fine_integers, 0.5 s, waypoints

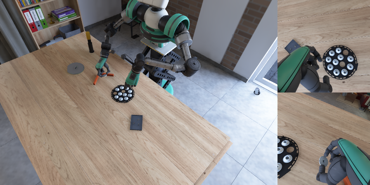R 529 -43 837, -2 36 -93, 100 5 0, 14, tips 17 26 107, 18 67 108, 7 45 65, -10 42 57, -22 41 52. L 487 196 920, -31 -42 -85, -85 -28 45, 27, tips 17 -18 107, 16 -76 107, 6 -44 74, -10 -41 66, -21 -39 60. Base. Camera 1023 848 1774, -46 -48 -75, -73 68 1
52914,-4320,83738,-19629,-20672,-3643,1431,1723,2646,10659,1777,6662,10753,653,4492,6469,-992,4204,5729,-2158,4075,5244,48713,19558,91996,21579,-14347,-367,2656,1662,-1808,10654,1618,-7568,10742,644,-4360,7414,-991,-4057,6619,-2107,-3919,5950,0,0,0

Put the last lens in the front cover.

51883,-4451,86536,-17993,-17721,-6602,0,1623,2946,10559,1830,6286,10621,655,4469,6528,-1000,4189,5724,-2127,4076,5247,49260,14935,91221,19631,-11017,-470,2654,1655,-1794,10651,1586,-7577,10742,645,-4361,7424,-996,-4060,6633,-2086,-3914,5944,-4,13,-1
